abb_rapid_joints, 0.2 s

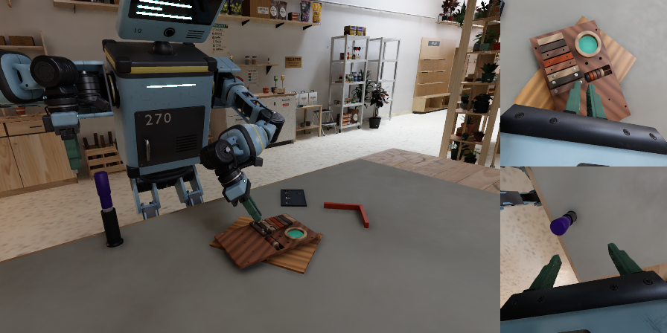R joints 118 77 -87 134 -81 96 -29, 338 -328 283, 0 0 -100, 100 -7 0, 85. L joints 85 7 -83 77 39 -103 120, 547 72 88, 29 39 -87, 80 -60 0, 12. Torso joints 458. Base. Camera 1143 -328 472, -80 51 -31, 55 83 -3
T_ROB_R: MoveAbsJ [117.9,77.2,-87.0,133.8,-81.3,96.4,-28.7], vmax, fine, tool0;
T_ROB_R: g_MoveTo 85.2;
T_ROB_L: MoveAbsJ [84.7,7.1,-83.1,76.7,39.2,-102.7,119.6], vmax, fine, tool0;
T_ROB_L: g_MoveTo 12.2;
Set_torso [457.9];
Set_base [0.0,0.0,0.0];

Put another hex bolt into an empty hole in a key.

T_ROB_R: MoveAbsJ [117.9,77.2,-87.0,133.7,-81.3,96.4,-28.8], vmax, fine, tool0;
Set_base [0.5,-21.5,0.0];
